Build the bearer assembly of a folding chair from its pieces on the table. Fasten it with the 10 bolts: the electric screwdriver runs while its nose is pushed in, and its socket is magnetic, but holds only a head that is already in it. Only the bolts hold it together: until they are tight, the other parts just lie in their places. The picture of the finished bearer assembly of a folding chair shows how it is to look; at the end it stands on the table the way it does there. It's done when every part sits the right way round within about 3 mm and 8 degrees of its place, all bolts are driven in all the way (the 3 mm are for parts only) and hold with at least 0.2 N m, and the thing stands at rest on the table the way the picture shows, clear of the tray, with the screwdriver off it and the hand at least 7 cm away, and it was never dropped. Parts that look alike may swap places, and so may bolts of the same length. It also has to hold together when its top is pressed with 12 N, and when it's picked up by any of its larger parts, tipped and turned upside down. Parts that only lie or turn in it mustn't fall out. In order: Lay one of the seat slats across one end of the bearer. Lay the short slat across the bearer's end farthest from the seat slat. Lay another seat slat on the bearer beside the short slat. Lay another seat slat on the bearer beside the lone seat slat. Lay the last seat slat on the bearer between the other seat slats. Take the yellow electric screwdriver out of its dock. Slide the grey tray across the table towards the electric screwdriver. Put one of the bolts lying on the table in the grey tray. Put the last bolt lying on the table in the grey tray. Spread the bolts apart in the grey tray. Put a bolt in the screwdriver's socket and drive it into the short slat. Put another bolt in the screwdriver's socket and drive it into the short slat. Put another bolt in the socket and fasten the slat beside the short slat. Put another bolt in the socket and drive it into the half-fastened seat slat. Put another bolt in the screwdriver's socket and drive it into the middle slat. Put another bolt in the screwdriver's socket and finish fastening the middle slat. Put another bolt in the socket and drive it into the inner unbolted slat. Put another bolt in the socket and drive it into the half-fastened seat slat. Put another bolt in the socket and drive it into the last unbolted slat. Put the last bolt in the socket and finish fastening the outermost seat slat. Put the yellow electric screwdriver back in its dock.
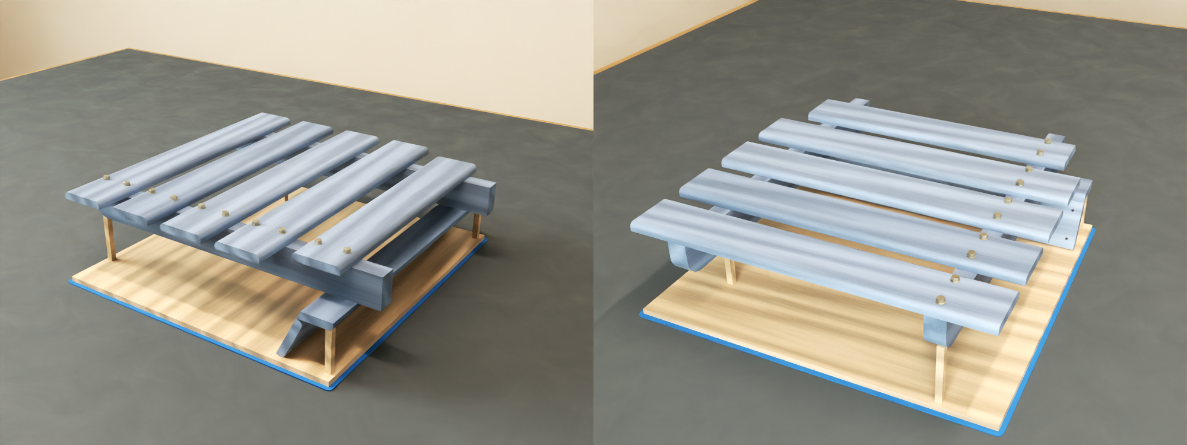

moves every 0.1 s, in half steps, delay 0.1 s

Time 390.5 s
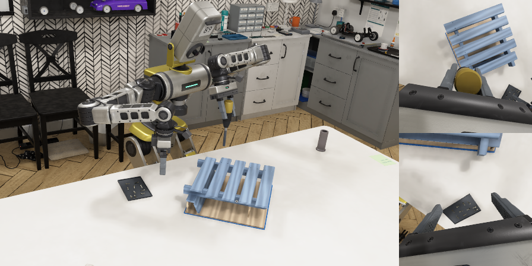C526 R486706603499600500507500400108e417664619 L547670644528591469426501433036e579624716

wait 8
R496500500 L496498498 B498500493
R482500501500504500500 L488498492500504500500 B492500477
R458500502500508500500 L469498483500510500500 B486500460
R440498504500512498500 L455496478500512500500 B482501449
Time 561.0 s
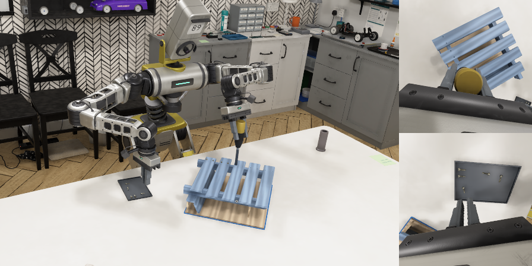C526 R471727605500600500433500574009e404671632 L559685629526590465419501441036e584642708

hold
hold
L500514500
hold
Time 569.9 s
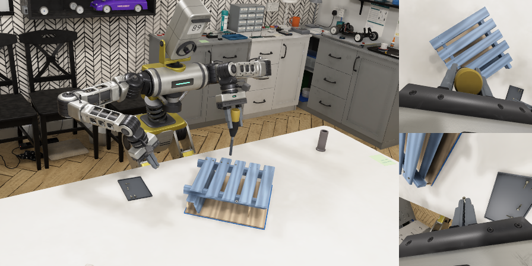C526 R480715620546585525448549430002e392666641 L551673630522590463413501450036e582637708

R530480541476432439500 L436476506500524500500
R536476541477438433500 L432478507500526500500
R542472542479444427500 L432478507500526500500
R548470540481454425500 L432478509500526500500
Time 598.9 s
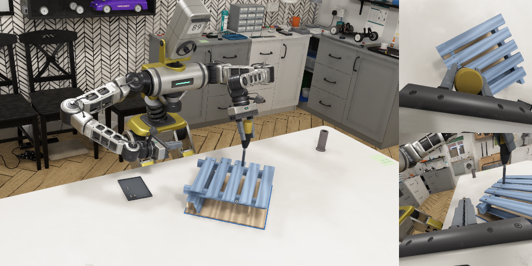C526 R501700640583507555556500417002e394673639 L566684628526590465419501442036e586643710

L498468500
L492464500
L484462501500504500500
L464458503498514500500
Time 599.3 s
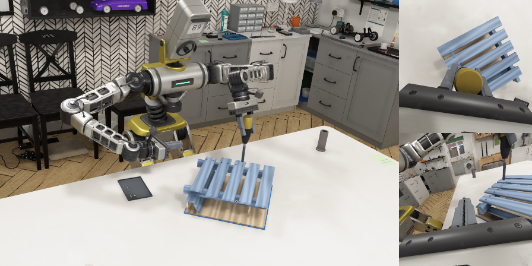C526 R501700640583507555556500417002e394673640 L565679628526590465419501442036e585641709

L434462506500524500500
L414468509500530500500
L404470510500532500500
L402470512500534500500
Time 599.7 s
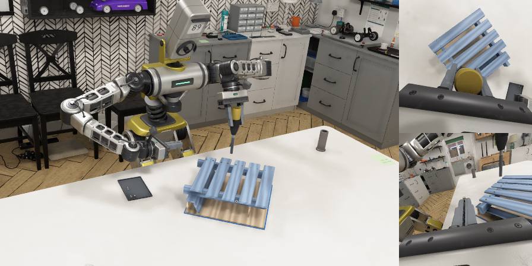C526 R501700640583507555556500417002e394673640 L550670629519590461410501457036e582637708

L400470514500534500500
L400472514500534500500
L400474514500534500500
L402474512500534500500
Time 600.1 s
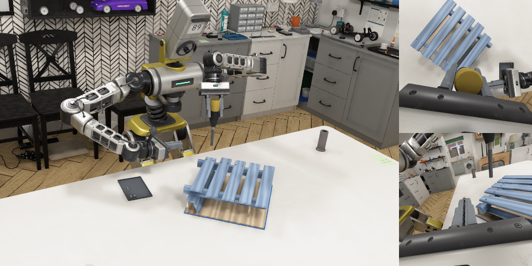C526 R501700640583507555556500417002e394673639 L529664632509590458402501481036e576633704

L402474512500534500500
L406476512500532500500
L416482511498528502500
L434492508498522502500
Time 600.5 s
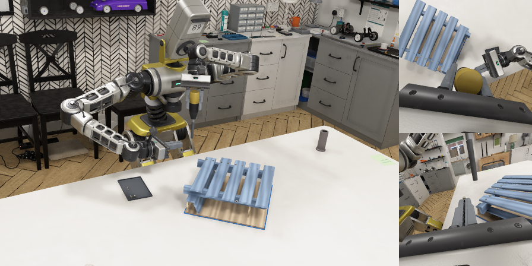C526 R501700640583507555556500417002e394673640 L509660634499590457400501505036e567630700

L452504506500516500500
L470510503500510500500
L488514502500506500500
L498512502
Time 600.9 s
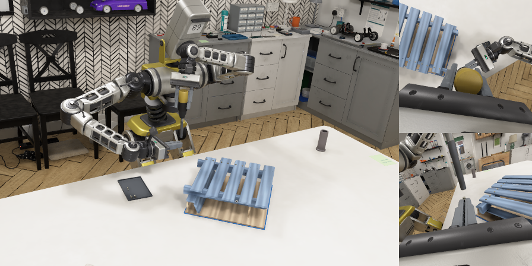C526 R501700640583507555556500417002e394673640 L500661635494590457401501516036e562630697

L500508500
L500504500
hold
R500498500
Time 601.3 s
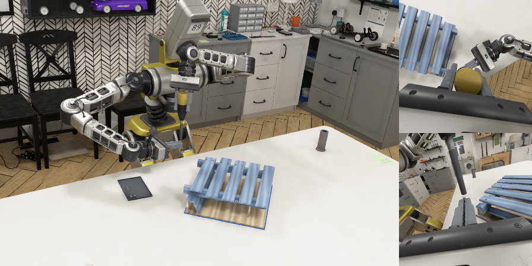C526 R501700640583507555556500417002e394673639 L500663635494590457401501516036e562632697

hold
hold
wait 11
L500502504
L500506508
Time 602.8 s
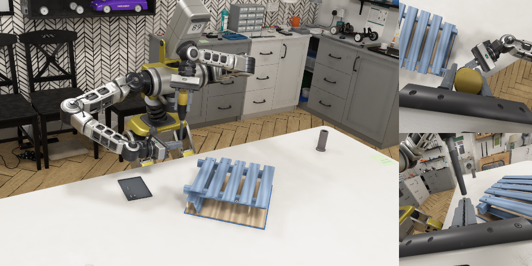C526 R501700640583507555556500417002e394673640 L500663635494590457401501516036e562632697

L500506506
L500504502
L500504500
hold
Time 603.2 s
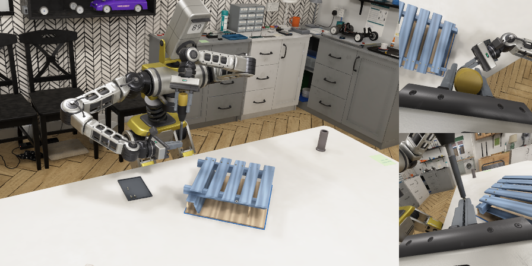C526 R501700640583507555556500417002e394673640 L500664636494590457401501516036e563632697

L500502500
L500504500
L500506500
L500508500
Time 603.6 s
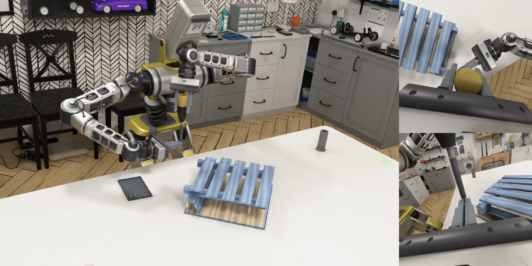C526 R501700640583508555555500417002e394673640 L500665636494590457401501516036e563633697

L500510500
L500510500
hold
L500508500
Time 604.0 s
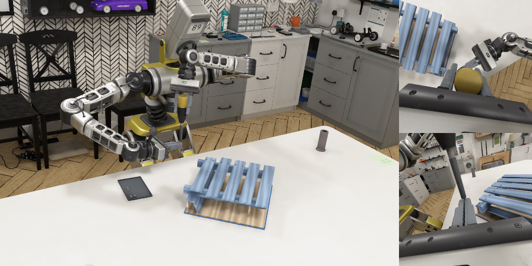C526 R501700640583508555555500417002e394673640 L500666636494590457401501516036e563633697

hold
hold
hold
L500504500
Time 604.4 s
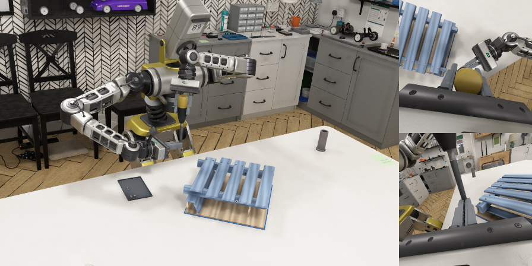C526 R501700640583508555555500417002e394673640 L500666636494590457401501516036e563633697

L500502500
L500498500
L500498500
L500498500
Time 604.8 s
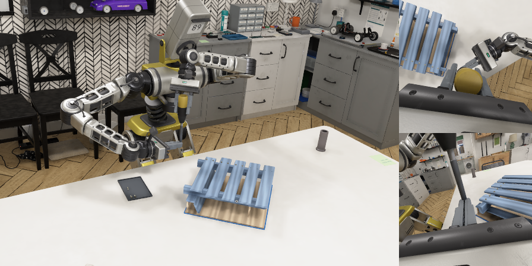C526 R501700640583508555555500417001e394673640 L500666636494590457401501516036e563633697

hold
hold
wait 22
R500500500500500500514
R500500500500500500511
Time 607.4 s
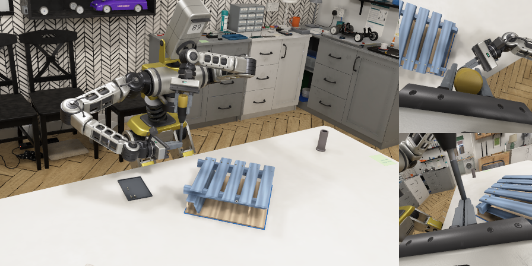C526 R501700640583508555555500417001e394673640 L500666636494590457401501516036e563633697

L498498500
hold
hold
L500496502
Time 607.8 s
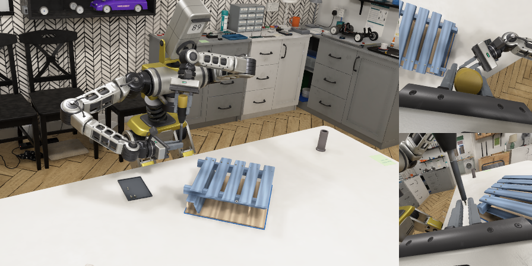C526 R501700640583508555555500417012e394673640 L500666636494590457401501516036e563633697

hold
L500496500
R498500500 L502494500
R486500493 L504482500500498500500
R471500483498500500500 L514470499500496500500
R459502474494500504500 L540472494500488500500
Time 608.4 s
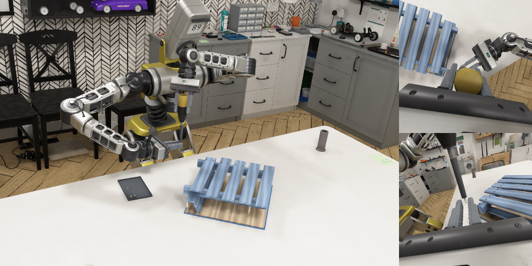C526 R501700640583508555556500417012e394673640 L500665636494590457401501516036e563632697

R455508468486498509503 L570484489500478500500
R451516464471496517500 L592500487500472500500
R446526460459496526500 L599510484500470500500
R448530460451492530496 L602514486500470500500
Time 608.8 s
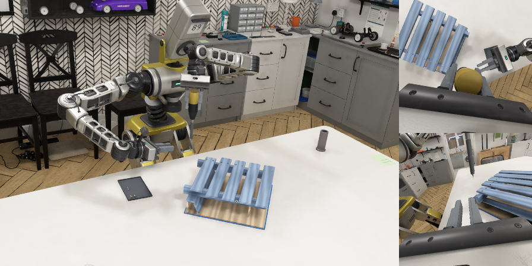C526 R492701634582515555556496417015e390668642 L510661635499590456400501505036e568631701

R451532462449488532495 L600516486500468500500
R453530464445484532500 L600518486500468500500
R453530464443480530500 L602516486500468500500
R451530464441472528500 L604516486500470500500
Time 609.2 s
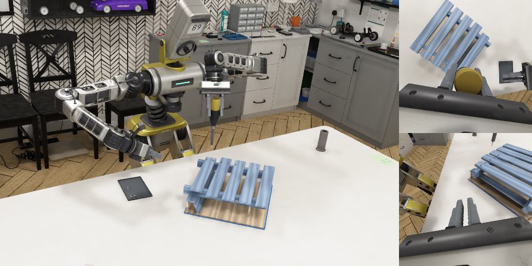C526 R480708625569556547566479428010e388664645 L535665631509590457402500479036e577634705

R451528464441464528500 L604516486500470500500
R449526462441456528500 L602516486500468500500
R448526460441448528503 L598516486500468498500
R449526462445440530500 L588520489500472498500
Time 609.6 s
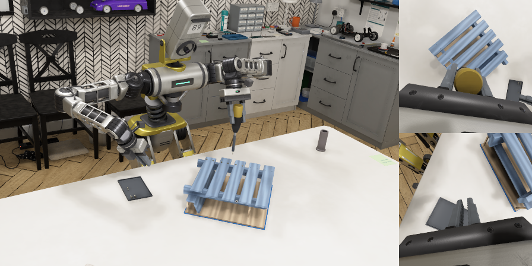C526 R469714617544584530586469459010e388663644 L557669628519590461410500457036e583637709

R449524462451436534500 L574522491500478500500
R453524466459438534496 L552522494500484500500
R461526469467446531500 L530522497
R471530479479460523500 L512518500500496500500
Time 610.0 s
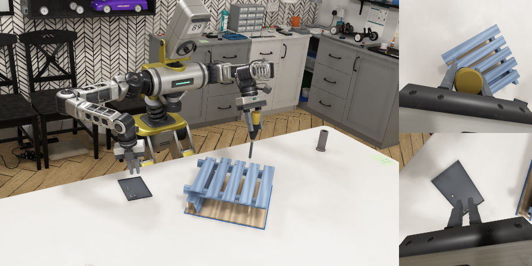C526 R459719609514599509598485511009e390665642 L573674626525590465418501443036e585640710

R481530487489474516500e506500494 L502514500
R490524492494488508500 L498508500
R496516496 L498506500
R500512502
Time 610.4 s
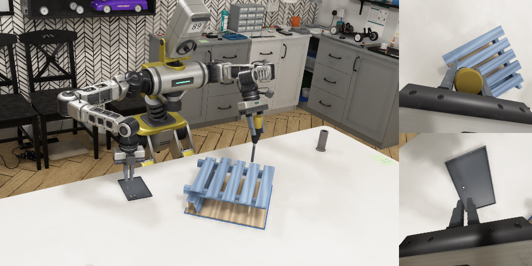C526 R454725605500600500594500533009e391665641 L574677625526590465419501441036e586641710

R500506500
R500504500
hold
hold
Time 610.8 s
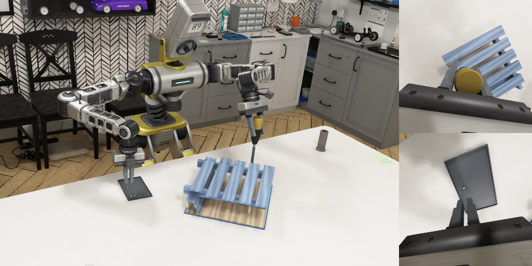C526 R454727605500600500594500533009e392666641 L574678625526590465419501441036e587641710

hold
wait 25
L498502502
L496510502
L496516502
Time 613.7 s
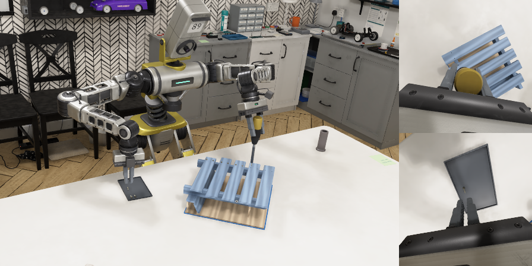C526 R454727605500600500595500533009e391666641 L574678625526590465419501441036e587641710

L498514502
L500512502
L500512502
L500514500
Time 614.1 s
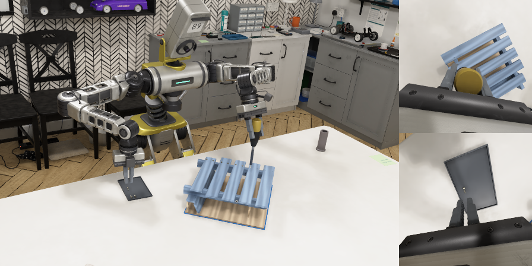C526 R454727605500600500595500533009e392666641 L573680626526590465419500441036e587642711

L502512500
L502512500
L502512502
L502514502
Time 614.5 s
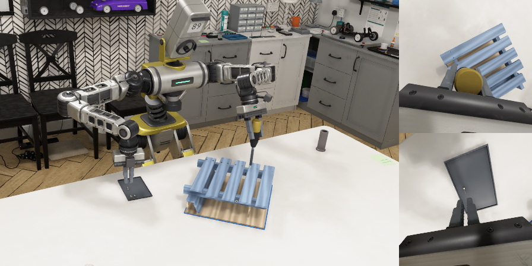C526 R454727605501600500595500533009e391666641 L573681625526590464419500441036e588643711

hold
hold
L504514500
L504514500
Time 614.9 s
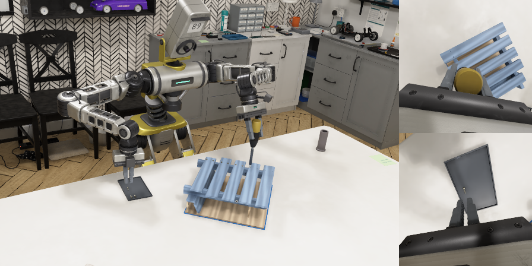C526 R454727605501600500595500533009e391666641 L573681626525590465419500441036e588643711

L502514500500500498500
hold
hold
hold
